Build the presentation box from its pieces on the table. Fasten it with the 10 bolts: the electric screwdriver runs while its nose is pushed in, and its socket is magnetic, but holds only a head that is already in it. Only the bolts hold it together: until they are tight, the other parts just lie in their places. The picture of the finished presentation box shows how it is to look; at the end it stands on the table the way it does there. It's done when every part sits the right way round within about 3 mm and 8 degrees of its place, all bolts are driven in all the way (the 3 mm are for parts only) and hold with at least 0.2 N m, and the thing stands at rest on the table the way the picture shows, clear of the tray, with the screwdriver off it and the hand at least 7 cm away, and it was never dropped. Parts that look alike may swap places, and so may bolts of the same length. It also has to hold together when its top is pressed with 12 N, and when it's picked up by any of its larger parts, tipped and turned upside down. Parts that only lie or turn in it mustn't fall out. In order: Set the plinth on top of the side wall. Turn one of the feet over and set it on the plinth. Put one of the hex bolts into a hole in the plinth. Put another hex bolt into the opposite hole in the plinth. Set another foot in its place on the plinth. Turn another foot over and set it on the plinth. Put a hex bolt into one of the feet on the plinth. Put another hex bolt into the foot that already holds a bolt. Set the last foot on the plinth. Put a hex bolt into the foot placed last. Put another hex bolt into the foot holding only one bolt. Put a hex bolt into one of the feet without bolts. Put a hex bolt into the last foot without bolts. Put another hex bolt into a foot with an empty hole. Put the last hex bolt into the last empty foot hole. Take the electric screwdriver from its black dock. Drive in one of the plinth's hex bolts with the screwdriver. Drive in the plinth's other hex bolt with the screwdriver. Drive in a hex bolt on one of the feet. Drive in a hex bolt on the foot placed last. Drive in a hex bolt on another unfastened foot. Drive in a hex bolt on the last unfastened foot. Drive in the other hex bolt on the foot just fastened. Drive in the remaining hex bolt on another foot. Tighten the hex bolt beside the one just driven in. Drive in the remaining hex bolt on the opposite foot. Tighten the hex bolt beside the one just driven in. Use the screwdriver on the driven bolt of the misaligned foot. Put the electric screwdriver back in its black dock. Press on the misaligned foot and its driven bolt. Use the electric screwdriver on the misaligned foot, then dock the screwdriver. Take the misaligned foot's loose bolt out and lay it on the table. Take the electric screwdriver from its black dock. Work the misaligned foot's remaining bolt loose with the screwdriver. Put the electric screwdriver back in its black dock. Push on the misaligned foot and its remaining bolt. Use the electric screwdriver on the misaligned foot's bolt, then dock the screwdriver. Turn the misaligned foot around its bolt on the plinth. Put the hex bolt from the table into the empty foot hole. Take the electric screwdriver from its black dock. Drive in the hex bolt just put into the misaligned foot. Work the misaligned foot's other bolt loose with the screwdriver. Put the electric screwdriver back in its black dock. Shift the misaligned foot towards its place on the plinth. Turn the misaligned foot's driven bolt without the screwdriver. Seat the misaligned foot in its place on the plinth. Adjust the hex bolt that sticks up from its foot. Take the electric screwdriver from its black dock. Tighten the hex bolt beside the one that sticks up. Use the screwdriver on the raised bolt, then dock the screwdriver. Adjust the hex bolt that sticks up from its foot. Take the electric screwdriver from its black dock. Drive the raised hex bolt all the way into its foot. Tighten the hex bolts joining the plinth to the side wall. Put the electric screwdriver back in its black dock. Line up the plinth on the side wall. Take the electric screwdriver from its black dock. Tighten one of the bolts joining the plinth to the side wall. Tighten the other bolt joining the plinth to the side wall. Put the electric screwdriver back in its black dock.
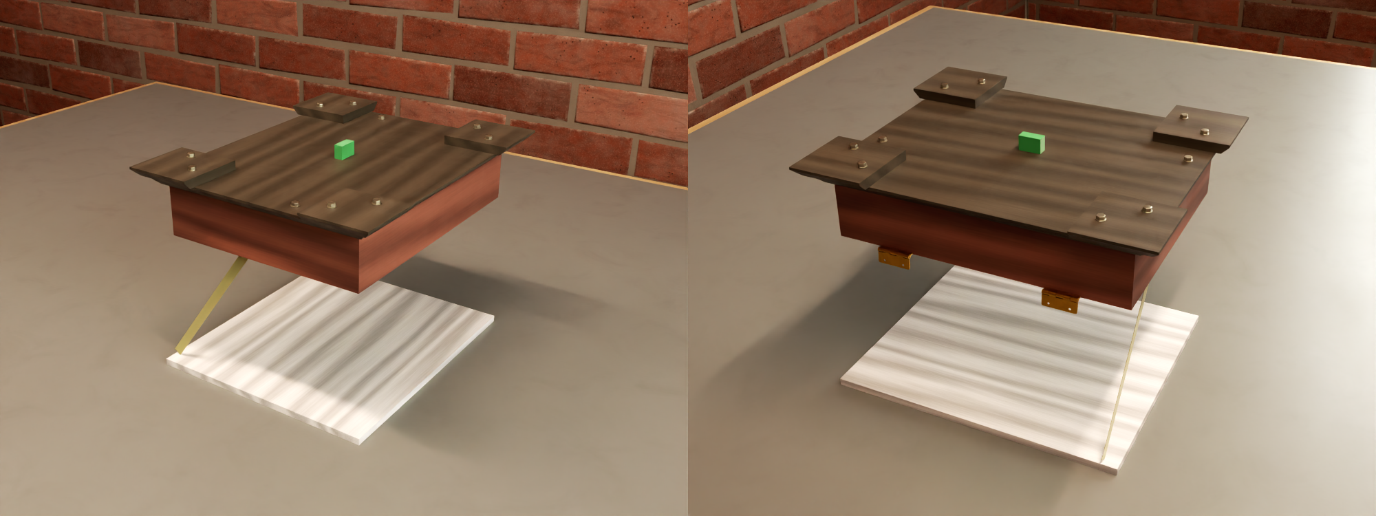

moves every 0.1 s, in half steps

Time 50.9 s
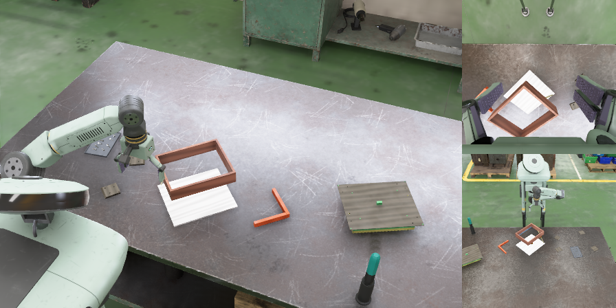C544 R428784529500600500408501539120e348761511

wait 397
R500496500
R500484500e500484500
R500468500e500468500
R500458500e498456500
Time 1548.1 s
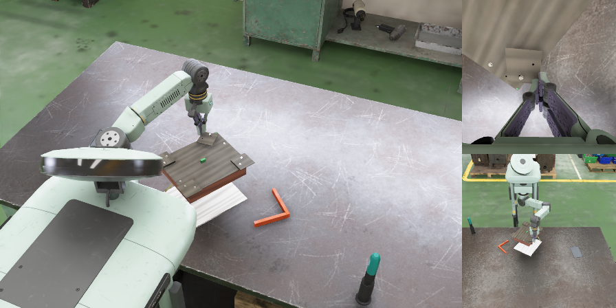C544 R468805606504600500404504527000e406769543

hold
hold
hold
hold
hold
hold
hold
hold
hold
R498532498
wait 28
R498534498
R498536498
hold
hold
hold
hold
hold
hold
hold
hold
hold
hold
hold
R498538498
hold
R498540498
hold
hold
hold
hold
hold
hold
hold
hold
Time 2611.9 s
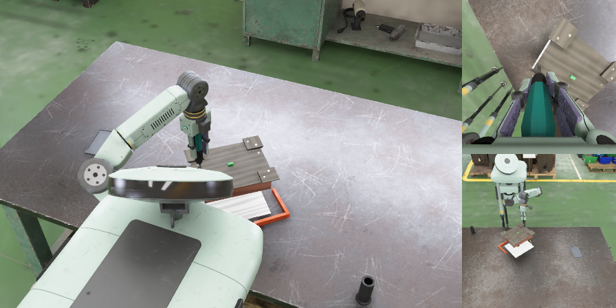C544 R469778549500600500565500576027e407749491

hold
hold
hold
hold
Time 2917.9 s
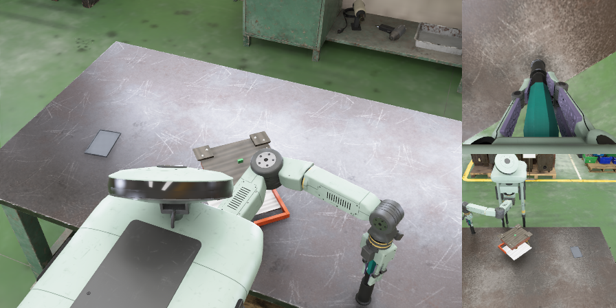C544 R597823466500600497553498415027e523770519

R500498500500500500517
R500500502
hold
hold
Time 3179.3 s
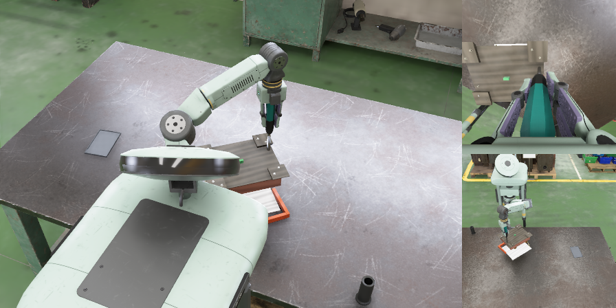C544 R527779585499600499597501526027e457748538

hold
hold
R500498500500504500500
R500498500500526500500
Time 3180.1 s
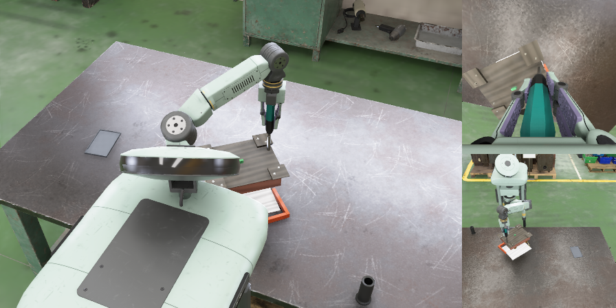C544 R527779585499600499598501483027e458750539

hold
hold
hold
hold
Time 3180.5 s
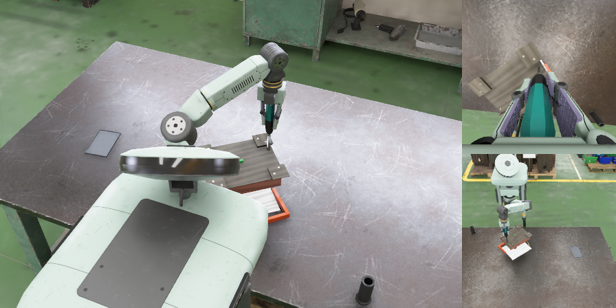C544 R527779585499600499597501474027e457751539

hold
hold
hold
hold
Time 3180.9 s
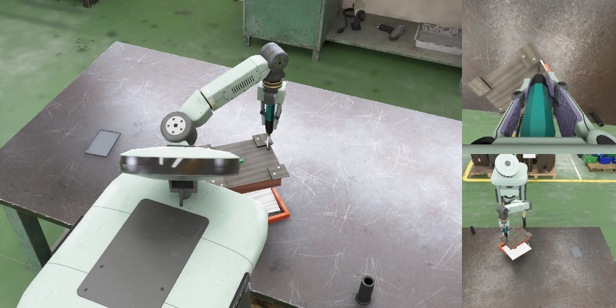C544 R527779585499600499597501474027e457750539

R500500500
R500502500
hold
R500502500500514500500
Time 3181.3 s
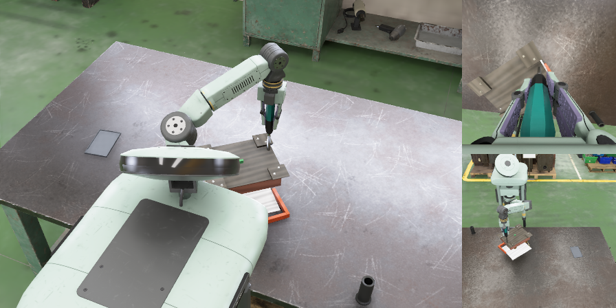C544 R527779585499600499597501474027e457750539

R502502500500552500500
R502502498500588500500
R502502498500606500500
R502502498500610500500e498508502
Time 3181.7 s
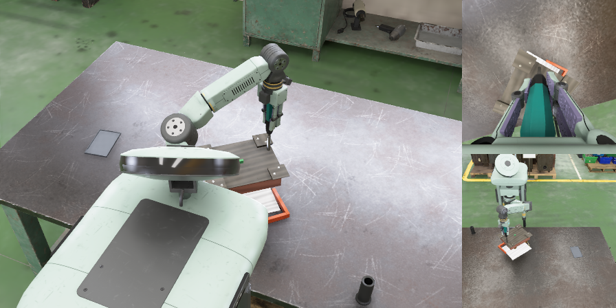C544 R528779585499600500571501430027e457753541

R502502500500610500500
R500502500500608500500e498508502
R500502498500612500500e496502501
R500502498500612500500e493494495
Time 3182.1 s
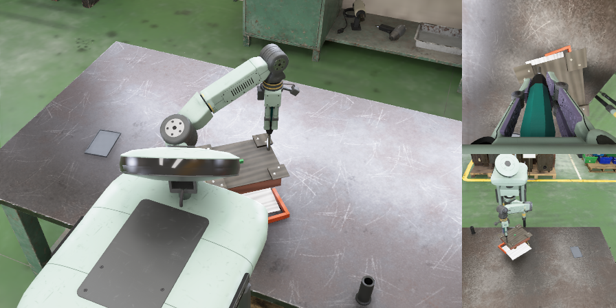C544 R528779584500600501491501400027e457754541

R500502498500610502500
R500502500500596502500
R500500500500558500500
R500498500
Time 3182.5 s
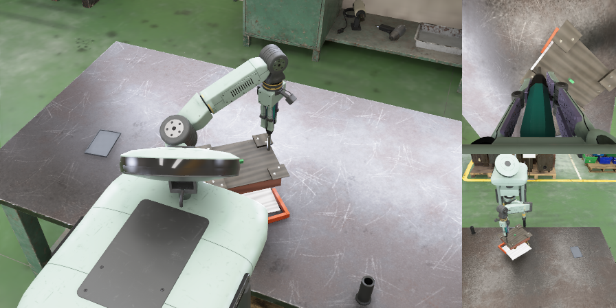C544 R528779584500600501440501420027e457755541

R500498500500502500500
hold
hold
hold
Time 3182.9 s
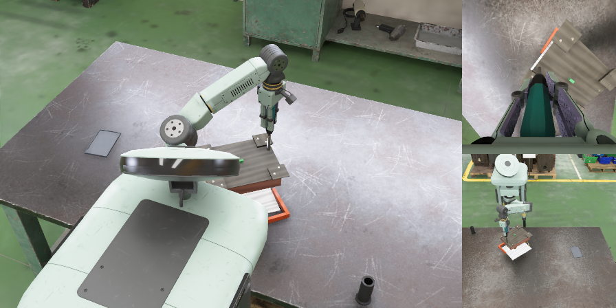C544 R528779584500600501440501420027e457755541

hold
hold
hold
hold
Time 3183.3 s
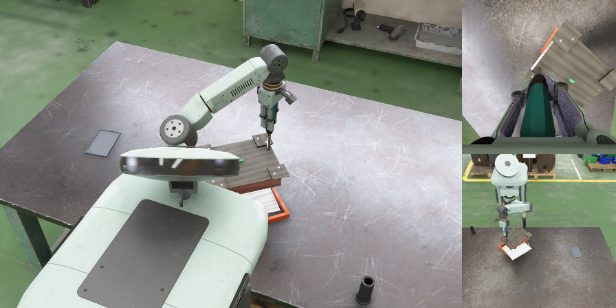C544 R528779584500600501440501420027e457755541

R500496500
R500494500
R500490500
R500488500
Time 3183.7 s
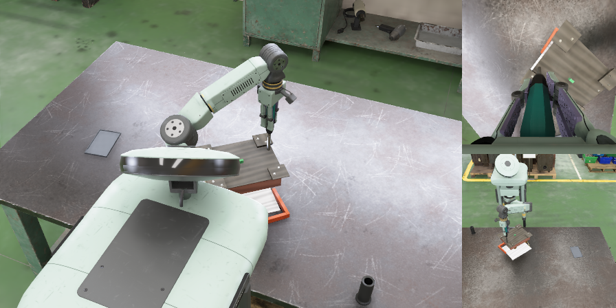C544 R528778584500600501440501420027e457755541

R500488498
hold
hold
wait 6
R500496500
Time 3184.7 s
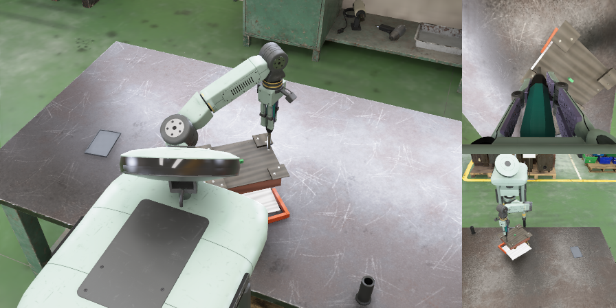C544 R528777584500600501440501420027e457754541

R498492502
R497488505
R493484507498500500500
R493486507
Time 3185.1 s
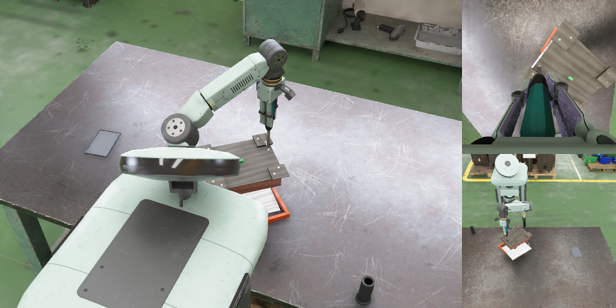C544 R527775585500600500440500420027e458753541

R493488507
R495494505500500500500
hold
hold
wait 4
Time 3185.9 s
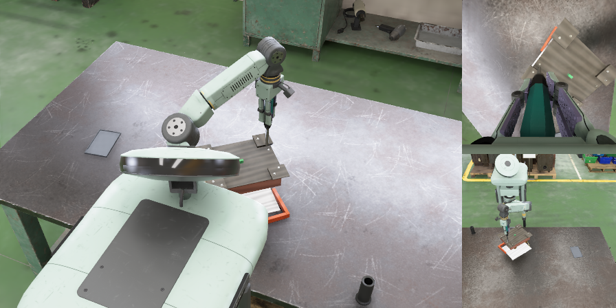C544 R526774586500600500440500420027e459753541

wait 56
R498496498500498500500
R493492495500492500500
R481490485500482500500
R463490472500468500500
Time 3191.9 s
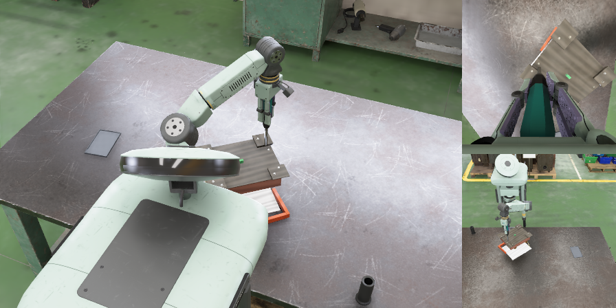C544 R524773585500600500445500416027e457752540

R442492459500458500500
R426494448498456498500
R417498443498458498500
R415498442498462500500
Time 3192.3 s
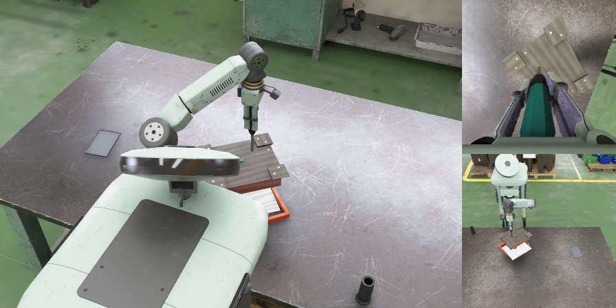C544 R511772575501600500472501404027e441751533

R413496440498464500500
R415496440498466500500
R413498440498464500500
R413498442498460500500e426488423
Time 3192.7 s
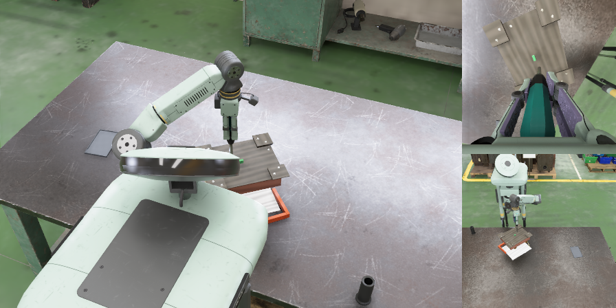C544 R493772563501600501496501400027e423752522

R418498447498456500500e432480414
R431502453498452500500
R449506464498454500500e459504450
R468506479498464500500
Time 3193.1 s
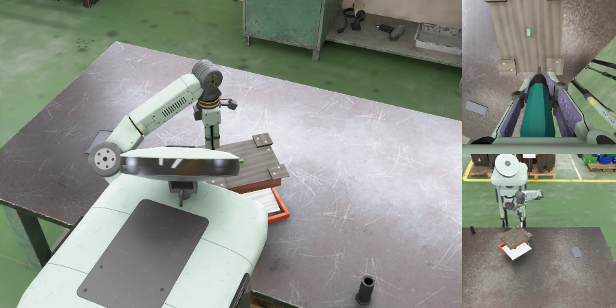C544 R479773554501600500529500404027e411750507

R484504491498476500500
hold
hold
hold
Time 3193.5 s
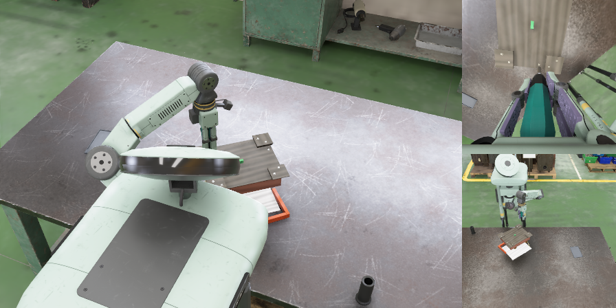C544 R477774552501600500538499408027e409750505

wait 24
R502498498
R505498493
R512498490
R520498484e505502507
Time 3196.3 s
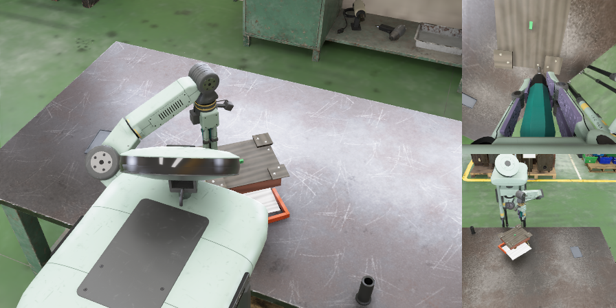C544 R478774551501600500539499408027e410750505

R523498480500500502500e507508515
R525498478
R525498479
R521502482502500500500
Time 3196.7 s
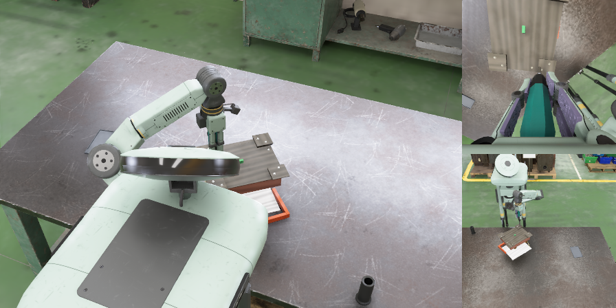C544 R483774547499600500539500408027e411750507

R516506487
R507510495500500500500
R504512499
R500510500
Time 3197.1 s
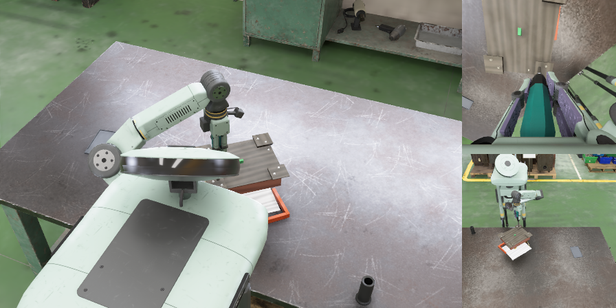C544 R485776546499600501539501408027e411750507

R500506498
R500504500
R500502500
hold
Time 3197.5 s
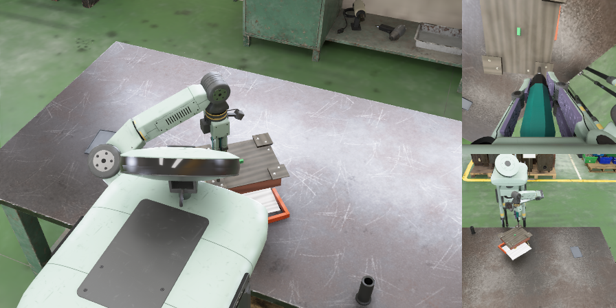C544 R485777545499600500539501408027e411750507

hold
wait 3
R500496500
R500492500
R500486500
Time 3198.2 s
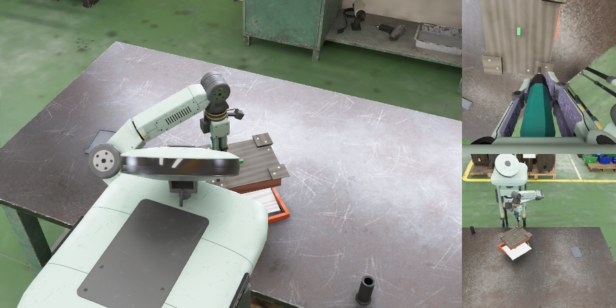C544 R485776545499600500539501408027e411750507

R498482502500502500500
R488480510500516500500
R477480520500532500500e498502498
R467488530500546498500e492502491
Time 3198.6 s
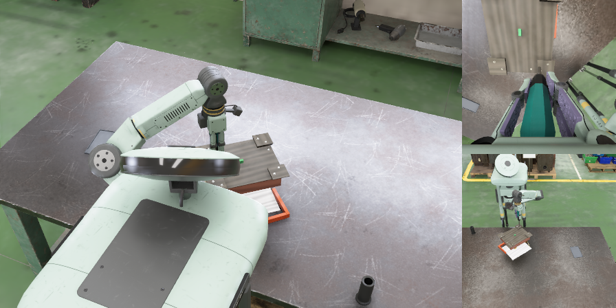C544 R482773548500600500528500404027e411750508

R461498535500554498500e491496483
R468504528500546500500
R482506515500528500500
R495504507500514500500e498504502
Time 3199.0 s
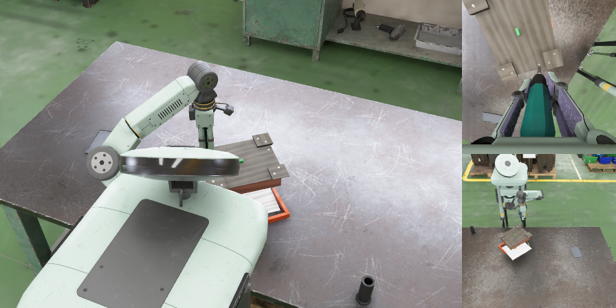C544 R476773553501600500498500400027e410752506

hold
hold
hold
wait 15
R504500499
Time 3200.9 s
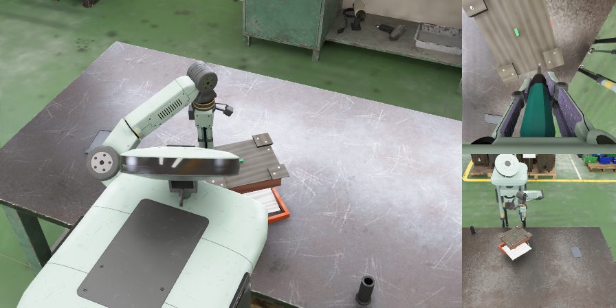C544 R476774553501600500496500400027e409751506

R506504497
R510508496502502502500
R510510498
R510510498
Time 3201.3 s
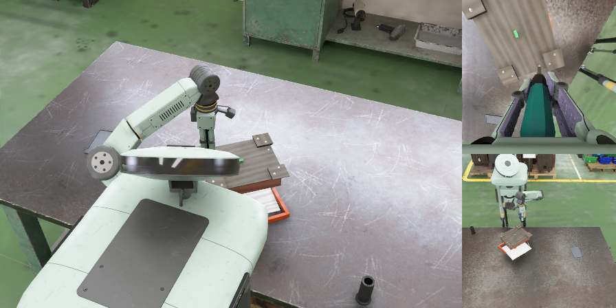C544 R478775553500600501495501400027e410752506

R506510499
R502508500500502500500
R500506500
R500504500
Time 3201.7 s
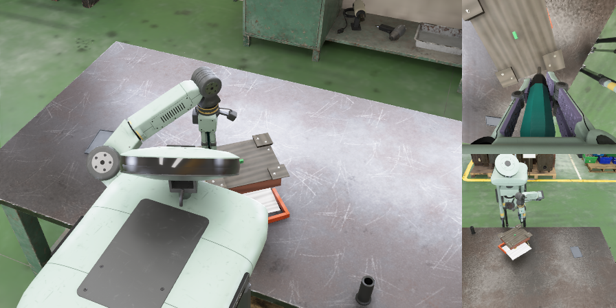C544 R479778553500600501494501400027e409753507

hold
R500500498
R500502498
hold
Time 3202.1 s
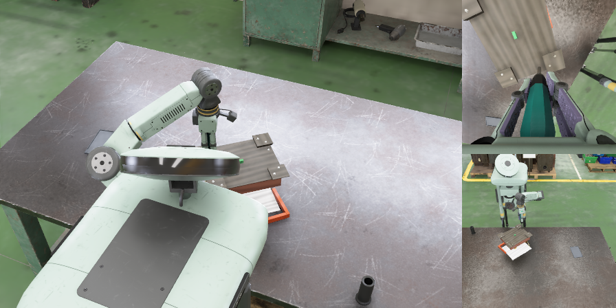C544 R479778553500600501494501400027e409753507

hold
hold
hold
hold
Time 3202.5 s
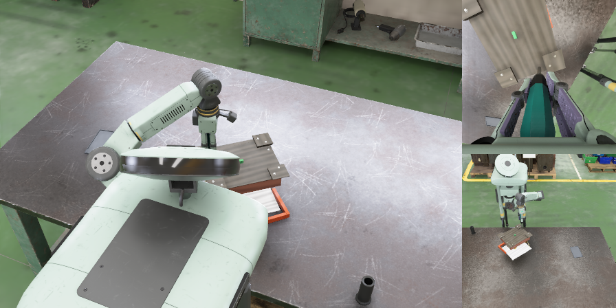C544 R479779553500600501494501400027e409753507

hold
hold
R500500500
hold
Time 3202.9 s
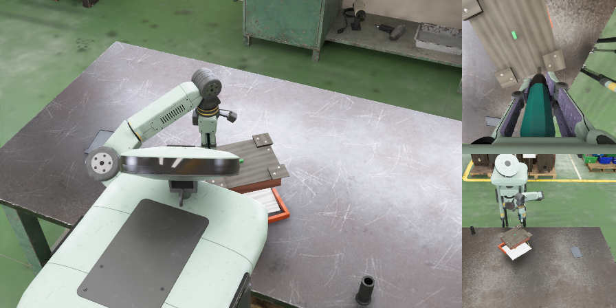C544 R479779553500600501494501400027e409753507

hold
hold
hold
hold
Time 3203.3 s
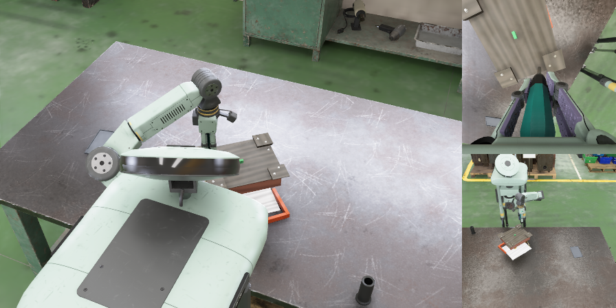C544 R479779553500600501494501400027e409753507

hold
hold
hold
hold
